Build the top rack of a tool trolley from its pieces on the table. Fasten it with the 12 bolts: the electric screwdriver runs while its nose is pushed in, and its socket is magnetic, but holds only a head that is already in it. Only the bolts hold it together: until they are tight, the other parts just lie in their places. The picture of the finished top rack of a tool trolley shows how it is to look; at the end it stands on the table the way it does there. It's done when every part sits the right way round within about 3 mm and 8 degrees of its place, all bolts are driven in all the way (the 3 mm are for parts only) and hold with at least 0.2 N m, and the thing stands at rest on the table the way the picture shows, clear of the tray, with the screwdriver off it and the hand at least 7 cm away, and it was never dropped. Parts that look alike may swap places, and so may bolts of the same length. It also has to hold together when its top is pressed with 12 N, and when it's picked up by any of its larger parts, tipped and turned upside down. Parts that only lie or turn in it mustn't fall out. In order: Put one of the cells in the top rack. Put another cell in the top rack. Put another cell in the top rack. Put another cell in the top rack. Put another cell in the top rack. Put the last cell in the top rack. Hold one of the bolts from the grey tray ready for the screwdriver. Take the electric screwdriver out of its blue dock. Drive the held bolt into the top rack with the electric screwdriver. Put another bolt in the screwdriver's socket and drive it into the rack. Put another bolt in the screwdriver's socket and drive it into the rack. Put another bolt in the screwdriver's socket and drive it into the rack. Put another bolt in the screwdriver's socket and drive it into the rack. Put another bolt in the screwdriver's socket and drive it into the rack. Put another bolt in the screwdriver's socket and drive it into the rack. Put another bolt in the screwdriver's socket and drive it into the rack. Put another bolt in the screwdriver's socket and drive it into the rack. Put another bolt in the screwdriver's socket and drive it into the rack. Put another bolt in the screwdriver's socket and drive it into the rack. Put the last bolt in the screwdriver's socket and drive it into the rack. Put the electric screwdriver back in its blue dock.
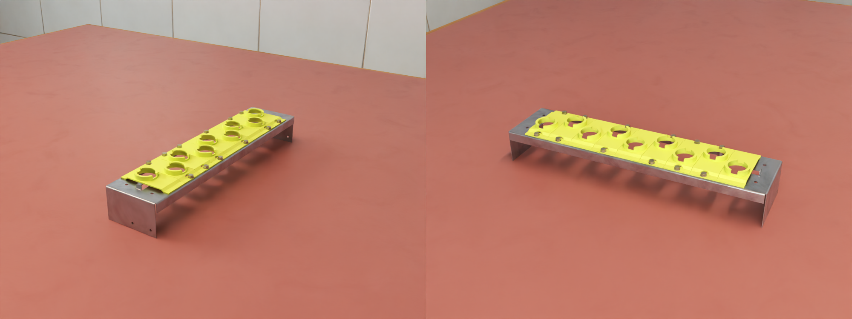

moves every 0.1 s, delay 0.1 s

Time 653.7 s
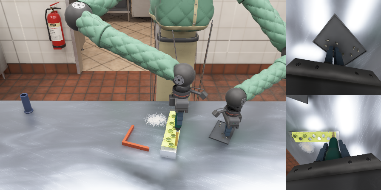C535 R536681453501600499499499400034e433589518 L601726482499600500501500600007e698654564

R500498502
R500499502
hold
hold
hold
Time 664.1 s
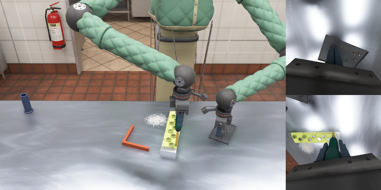C535 R536683453500600500499500400034e434591518 L590726482499600500537500593002e692652556

R500502501
hold
hold
R500502502
hold
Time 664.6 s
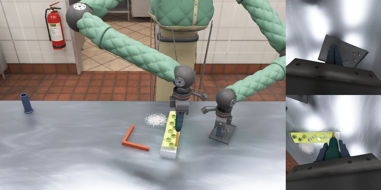C535 R536683453500600499499499400034e434591518 L590726482499600500537500593002e692652556

hold
hold
hold
R499502501
hold
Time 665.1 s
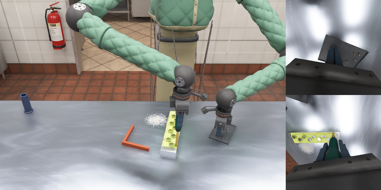C535 R536683454500600499499499400034e433591518 L590726482499600500537500593002e692652556

hold
R500502502
hold
R500502501
R500502501
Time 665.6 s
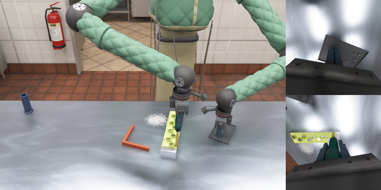C535 R536683454500600499500499400034e433591518 L590726482499600500537500593002e692652556

hold
hold
hold
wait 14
R500501502
R500500502499500500500
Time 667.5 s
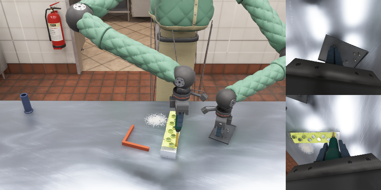C535 R536683454500600499499499400034e433591518 L590726482499600500537500593002e692652556

R501500504497500500500
R502499507495500501500
R503499511492500502500
R503499513489500502500
R504500516488500502500 L499498501
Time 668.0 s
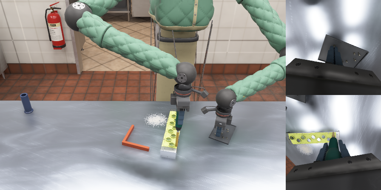C535 R537683457497599488499488401034e432590519 L590726482499600500537500593002e692652556

R504501517487500502500 L499496501
R504503518487500502500e501502500 L498491501500500501500
R503503518487500503500 L496486501500498503500
R503503516489500502500 L492479502500496507500
R503502515490500502500 L487475502501493513500
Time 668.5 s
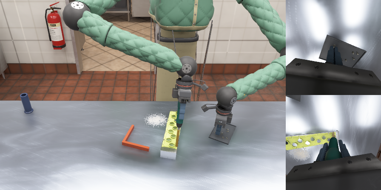C535 R539685465492593464501464407034e430590520 L589722482494600500534502594002e693652556

R503500512493500501500 L480470501502489520500
R502496509496500501500 L473469501503486525500e504510514
R501490506499501499500 L471469501504486526500
R499485504501501497500 L470469501506486527500
R497479503503502492500 L474473500506488524500
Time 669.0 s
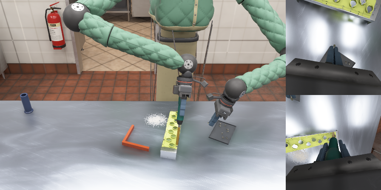C535 R540683468492590458500458409034e430591520 L578708482459591501513505599002e696655562

R497476504505503488500 L480479501505491518500
R496476506507505484500e476497516 L486485501503494512500
R498478509509505482500 L491491501502497507500
R498482511509505480500
R499485512510505480500
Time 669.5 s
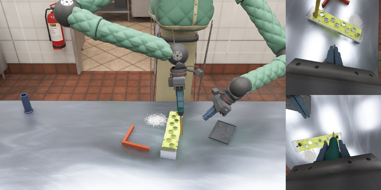C535 R539673471512594469485471406034e419589527 L570700482438579501501500600002e695660569

R500489511511506481500
R501490511511506481500 L500498501
R501493512511505481500e483511518
R501494513512505481500
R502496512512505482500
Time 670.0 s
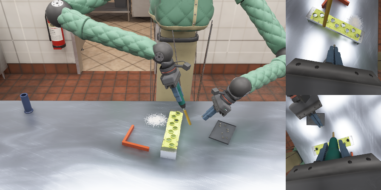C535 R540668477544589486469500405034e405594540 L570700482438579501501500600002e695660569

R503497511512505483500
R503498510511504485500
R503499508509503487500
R502499506507502491500
R501498504504501495500
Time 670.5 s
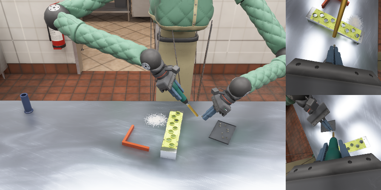C535 R541668481564577497466525409034e400601548 L570700482438579501501500600002e695660569

L501499501
R501499502500500499500
hold
R501498501
hold
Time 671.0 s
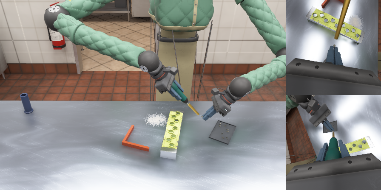C535 R541668482565576498466527410034e400601548 L570700482438579501501500600002e695660569

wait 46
R504500502
R507502502
R510504502
R510505501
R508504502e509503491 L501498501
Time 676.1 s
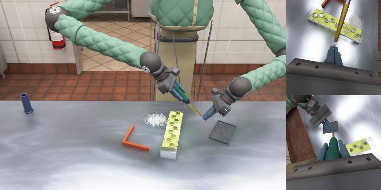C535 R544670482565576498466527410034e402603546 L570700482438579501501500600002e695660569

R505503502
R505502502
R505503502
R505503501
R505503501
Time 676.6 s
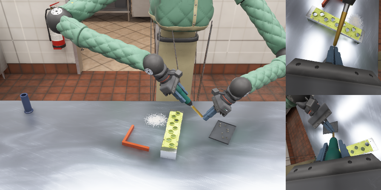C535 R546672482566575498466527410034e403603545 L571700482439579501501500600002e695660569

hold
hold
R501499501499500500500
R501498501496497500500
R500498502488487500500 L498496501
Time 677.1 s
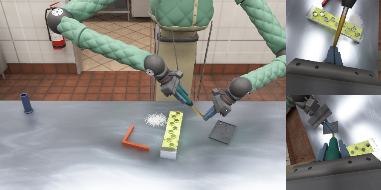C535 R547672482565576498467527410034e404603545 L571700482439579501501500600002e695660569

R500498502480477500500
R500498502473470500500
R501498502470466500500
R501498502472468500500e504504498 L499497501500500501500
R500497502478475500500
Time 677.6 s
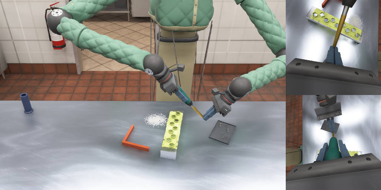C535 R546672482566575498506492401034e403605546 L570700481439579500501500600002e695660569

R500496502486485500500
R499497502494493500500 L500499502
hold
L501499501
hold
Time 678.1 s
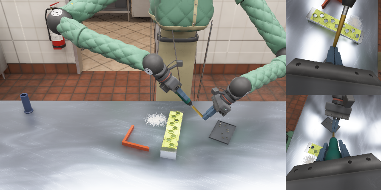C535 R546672482566575498530472409034e403605546 L570700482438578500501500600001e695660569

hold
hold
hold
hold
hold
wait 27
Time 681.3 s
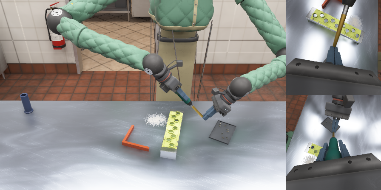C535 R546671482566575498530472409034e403605546 L570700482438578501501500600001e695660569

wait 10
L500499501500500500514
L500499501500500500508
hold
L501499501
hold
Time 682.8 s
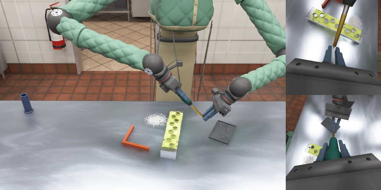C535 R546671482566575498530472409034e403605546 L570700482438578501501500600009e695660569

hold
R500497501 L501498501
R499496501 L502497501
R497495500 L506496501
R494493499501501502500 L511498502499501500500
R490492495502503505500 L515501503497504499500
